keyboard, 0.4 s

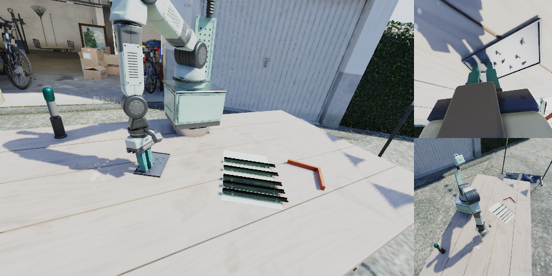R -175 430 552, 14 99 -6, 40 -1 92, 17. Camera 451, 5 47 88, 99 -11 0

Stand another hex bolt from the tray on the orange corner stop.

> f1 x3
